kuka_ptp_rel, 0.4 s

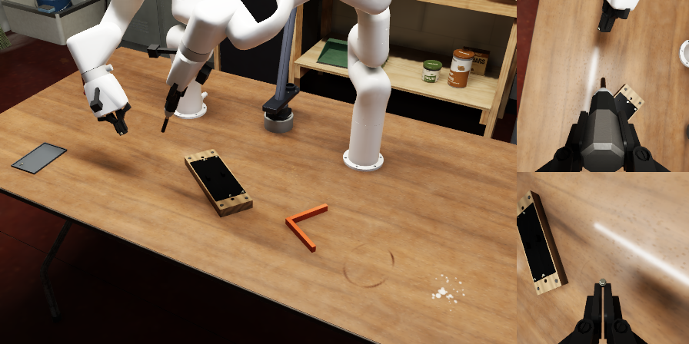R joints -16 -9 8 142 43 52 -64, 460 -286 161, 13 51 -85, 48 -78 -40, 2. L joints 54 6 -19 100 29 64 -56, 464 -64 331, -6 -46 -89, -98 -14 14, 30. Camera 1548 773 1049, -71 -39 -58, -48 88 0

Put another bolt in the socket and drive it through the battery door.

R: PTP_REL {A1 5.20, A2 -2.33, A3 0.41, A4 1.32, A5 4.94, A6 0.71, A7 -27.15}
R: GRIP(0.0)
L: GRIP(0.0)
